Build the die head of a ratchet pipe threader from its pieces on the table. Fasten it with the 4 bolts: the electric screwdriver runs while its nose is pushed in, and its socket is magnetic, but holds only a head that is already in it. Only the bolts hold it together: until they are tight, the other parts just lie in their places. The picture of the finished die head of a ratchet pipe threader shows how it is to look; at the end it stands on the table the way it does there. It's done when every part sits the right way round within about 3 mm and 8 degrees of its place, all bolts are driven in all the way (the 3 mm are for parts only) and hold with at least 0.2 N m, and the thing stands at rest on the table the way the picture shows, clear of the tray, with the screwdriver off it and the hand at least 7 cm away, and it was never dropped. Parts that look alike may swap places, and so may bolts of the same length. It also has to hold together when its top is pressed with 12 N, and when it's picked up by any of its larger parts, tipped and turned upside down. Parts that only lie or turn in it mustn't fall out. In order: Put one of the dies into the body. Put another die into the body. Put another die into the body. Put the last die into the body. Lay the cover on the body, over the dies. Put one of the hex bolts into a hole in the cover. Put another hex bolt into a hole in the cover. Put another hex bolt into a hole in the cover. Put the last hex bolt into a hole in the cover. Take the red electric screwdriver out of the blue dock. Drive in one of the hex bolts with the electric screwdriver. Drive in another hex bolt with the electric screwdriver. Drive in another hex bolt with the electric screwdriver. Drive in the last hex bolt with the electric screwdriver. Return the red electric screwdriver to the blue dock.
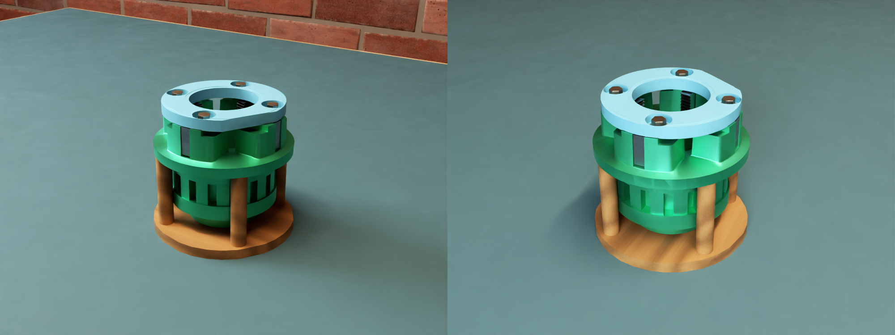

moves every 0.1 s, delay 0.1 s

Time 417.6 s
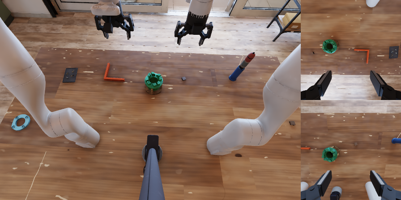C563 R546620381497600499600502492085e590529318 L468612384499600502400498507085e406532333

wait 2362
R500502500500500500460
R502508501500499500460
R504517503500497500460
R506531507500495500460
R506541509500494500500
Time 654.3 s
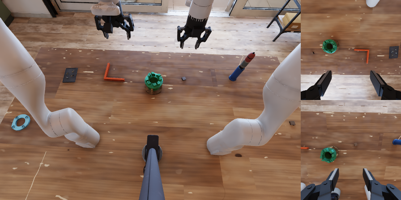C563 R547625382498600499600502495047e591529319 L468612384499600502400498507085e406532333

R507548509500493500500
R507549509501492500500
R508551509501492500500
R508550509500492500500
R508550509500492500500
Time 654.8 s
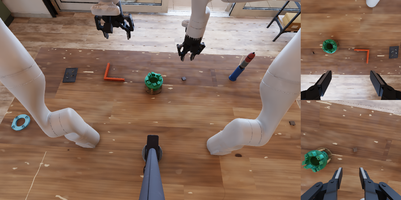C563 R551651387498600498600502508041e593534331 L468612384499600502400498507085e406532333

R508550510501492501500
R508551510501493501500
R508550510501493500500
R505544507501494500500
R502535504501496500500
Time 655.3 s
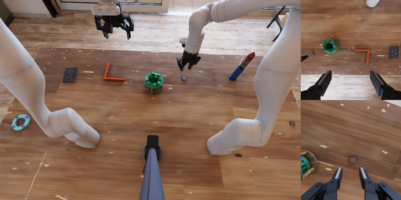C563 R555678392498600498598502522041e595545348 L468612384499600502400498507085e406532333

R501524502
R500514501
R501505501
R500502499
hold
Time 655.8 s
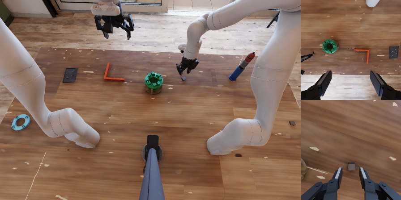C563 R556688393498600498597502524041e594551354 L468612384499600502400498507085e406532333

hold
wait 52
R500501500
R500505500
R500511500
R501516500
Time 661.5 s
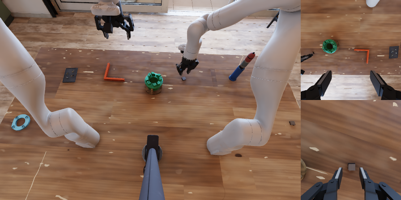C563 R556688393498600499597502524041e594551355 L468612384499600502400498507085e406532333

R501517500
R501516500
R500513500
R500509501
R500506500
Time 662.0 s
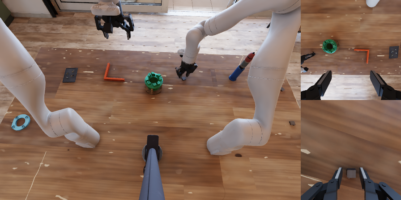C563 R556696393498600499597502524041e592555359 L468612384499600502400498507085e406532333

hold
hold
R500499500500500500474
hold
hold
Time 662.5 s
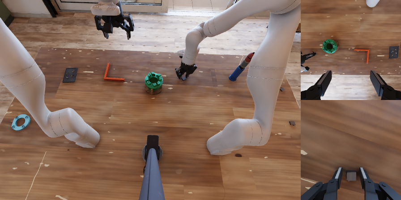C563 R556698393498600498597502524041e592556360 L468612384499600502400498507085e406532333

hold
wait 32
L501500500500499500460
L503502500500494499460
L506503499500488499460
L509505498499480498466
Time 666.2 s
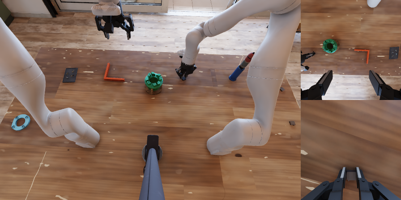C563 R556698393498600499597502524023e592556360 L468613384499600502400499503072e407532333

L513506498499474497500
L513508498499470497500e516493486
L514507498498468496500e523491479
L514506498498467496500e523491479
L514506498498467496500e521494482
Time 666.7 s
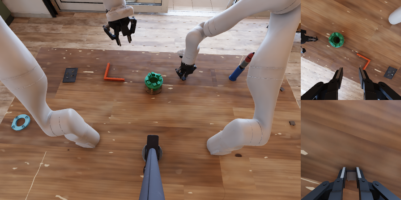C563 R556698393498600499597502524023e592556360 L474616384503600500410503457039e414529328

L515506498498468496500e519495484
L514507498497468496500e518496487
L513508498496468496500e517497488
L515507498496468496500e517498489
L515507497496468497500e516498490
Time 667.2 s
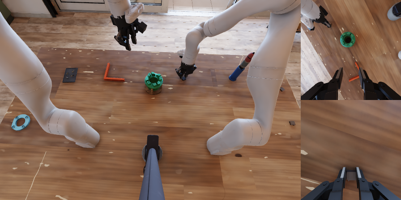C563 R556698393498600498597502524023e592556360 L481620383510599498451503413039e424527321

L515507497496469497500e515499491
L514507498495469497500e515499491
L514507497494468497500e515500492
L514507498494468496500e515500492
L514507498494469496500e516500492
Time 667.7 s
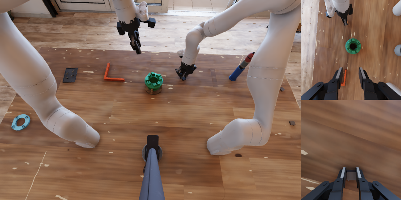C563 R556698393498600498597502524023e592556360 L488624382517598496509495401039e433526317

L513508498494471497500e516501493
L512507497493472497500
R500496500 L511506498493473497500
R500491500e499494494 L512507499493473497500
R500484500500501501500 L514507499493473498500
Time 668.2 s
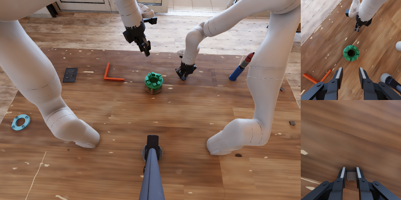C563 R556697393498600498597502524023e592556360 L495628380525597496558481421039e439527315

R499479500500502501500 L513507499492472498500e509502499
R498476499500506503500 L512507498492472497500
R495478496499511506500 L512508498491472497500
R495482493499516509500 L513507498491473497500
R493485492498521513500 L513507498491473497500
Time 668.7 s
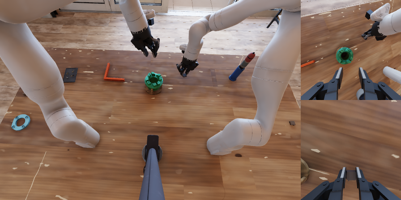C563 R555687392494600499599507515023e596549353 L502632379532595496588469464039e443528315

R493488491497524514500 L513506498490472497500
R493489491495525515500 L512506498490472497500
R492488491494525516500 L512506498490473497500
R492488491493525516500 L514507497489473497500
R492488490491525516500 L513508498488472497500e512503499
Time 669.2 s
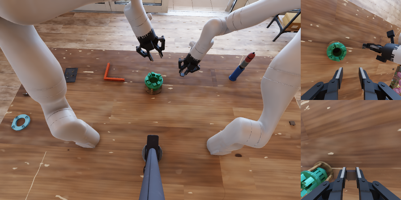C563 R551680387470595501591530472023e609546345 L508635377538592497591463517039e447529315

R492488489489524516500 L514507498488472497500
R493488489488524516500 L514507498488472498500
R492488489488523517500 L514507498487472498500
R492488490487523517500 L514507497487472497500
R492488490484522517500e535515494 L513507498487472497500
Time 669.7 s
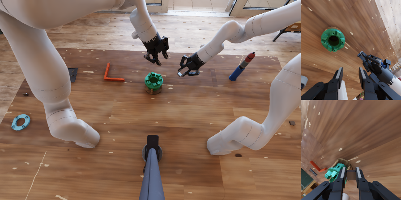C563 R545673381445584504559542431023e625548339 L516639375544590497567469568039e453530315

R492488490483521517500 L513508498486472497500
R492488490482520517500 L514508498485472497500
R492488490481520517500 L514508498485473497500
R492488490480518517500 L514511498488478498500
R492488490480516517500 L514514499491484498500
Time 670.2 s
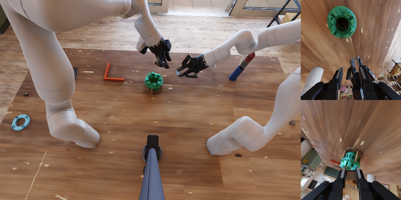C563 R540666376425566507514527405023e643557336 L524643374550587498521490597039e458532316

R493490492483513514500 L512513499495490499500
R495493494487509510500 L508512500
R497496496492505506500 L505507500
R499498499497502503500 L501504500500500500500
hold
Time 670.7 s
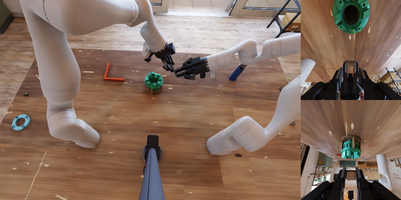C563 R537661373414550508490500400023e655568335 L530650374551586499505498600039e464535318

hold
hold
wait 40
L501500500
L502503500
L503506499500501499500
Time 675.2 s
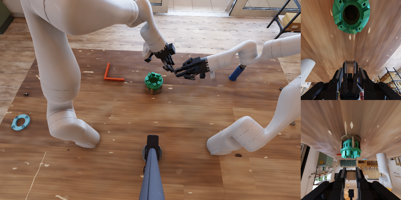C563 R537661373413549508490500400023e655568335 L530650374551586499504498600039e463535318

L504510499
L504511499500501499500
L505512498
L505510499
L504506500
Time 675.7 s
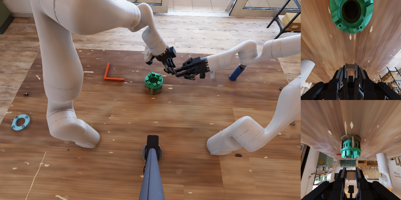C563 R537661373413549508490500400023e655568335 L532655373552586498506498600039e466537320

L503504500
hold
hold
L501500500
L501500500500500500476
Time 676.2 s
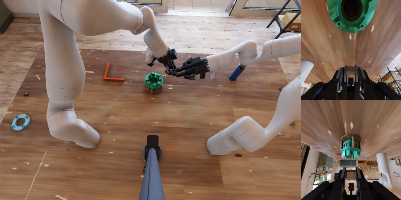C563 R537661373413549508490500400023e655568335 L533657373552586498506498600039e467538321

hold
hold
hold
L500500499
hold
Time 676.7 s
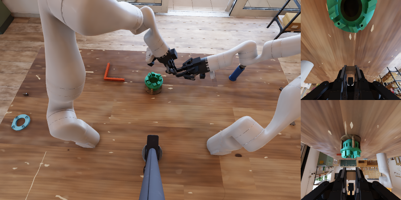C563 R537661373413549509490500400023e656568335 L533657373552585498506498600024e468538321

hold
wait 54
R500500500500500500517
hold
hold
hold
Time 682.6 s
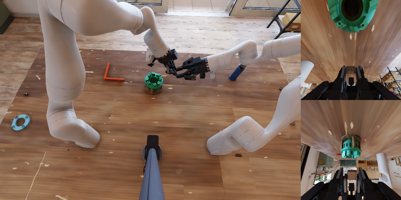C563 R537661373413549509490500400041e655568335 L533657373552586498506498600024e468538321

R501499499
R505497499
R511494499
R519491498
R526489497499500499500 L499500500
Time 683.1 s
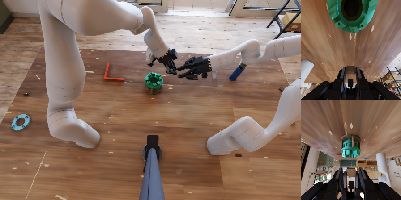C563 R540659372413549508490500400040e656567333 L533657373552586498506498600024e468538321

R534492495497502497500 L495501500502503502500
R540498491495503495500 L490501500505508504500
R547504489493504493500e487474472 L482502499508514507500
R551507489492504491500 L475504498510520510500
R553509489491505490500 L471505498510523512500e501499492
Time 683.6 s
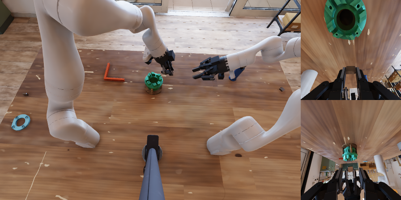C563 R561657368419557509484493401040e653555317 L527658373545589499521491597024e467537320

R552510488491506490500 L470506498510525513500
R553510488492506490500 L470506498509526513500
R554510486492506490500 L469506499508527513500
R555510486492506490500 L470505499507527514500
R553509486492506490500 L470505498506527514500
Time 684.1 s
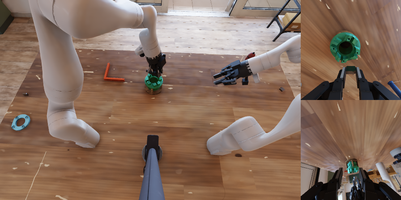C563 R589662361431572508471483406040e646546307 L511661372524597498566485574024e466536317

R554510487493507490500 L472506498504526513500
R554511486493507490500 L474508499503523511500
R554511487493507490500 L481511499502517509500
R553510490493507490500 L488514499501510506500
R554510494494508489500 L495513499500505503500
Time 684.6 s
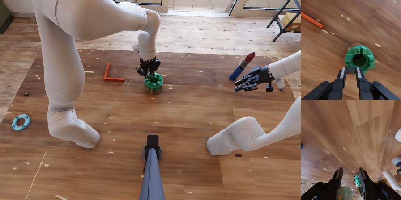C563 R617667354445583507455478413040e644543302 L498665372504600499591497542024e468537317

R553509499494508489500 L499510499
R553509505494508490500 L500505500
R553510509495508490500 L500502500
R553510510495509489500
R553509510496509489500
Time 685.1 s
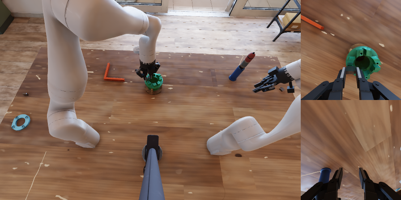C563 R646672355462592505439479424040e645544305 L497669372502600499592498539024e470538318

R553509512496509490500
R554510512496509490500
R553510512497509489500
R554510511498509489500
R554509512498509489500
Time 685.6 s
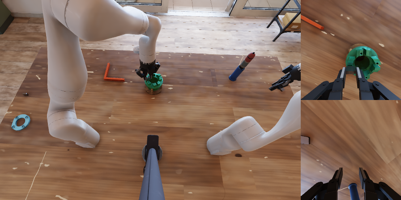C563 R675677360480598504423487437040e650550313 L497669372502600499592498539024e470538318

R554509511498509490500
R552508512498509490500
R549510510498509490500
R538513509499507491500
R527516505500505494500
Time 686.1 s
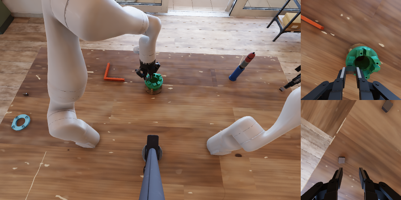C563 R702682366497600502413499451040e655559322 L497669372502600499592498539024e470538318

R514516503
R506512502500501498500
R501506500
hold
R499500500
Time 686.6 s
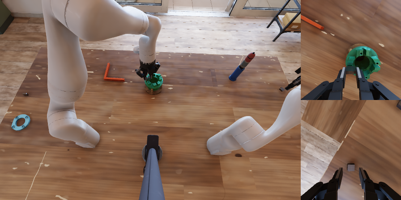C563 R708688367502600501411502454040e658564325 L497669372502600499592498539024e470538318

hold
hold
hold
hold
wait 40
L500501500502500501500
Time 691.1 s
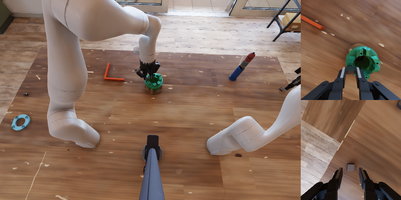C563 R708688367502600501411502454040e658564325 L497669372502600499592498539024e470538318

L500502499505500502500
L500503499506500503500
L500503500
hold
L500501500
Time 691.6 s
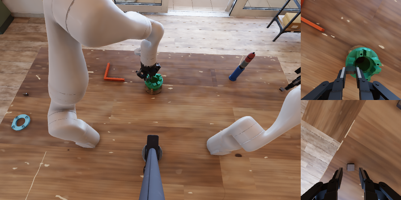C563 R708688367502600501411502454040e658564325 L497670372499600505592499539024e472539315

L501501499
hold
L501502498
hold
L500500499499500499500
L500500499498500499500
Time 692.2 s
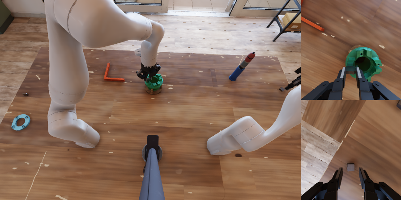C563 R708688367502600501411502454040e658564325 L497670371499600505592499539024e472539315

L500500499497500499500
L500500500496500498500
L500501500496500498500
L500501500497500498500
hold
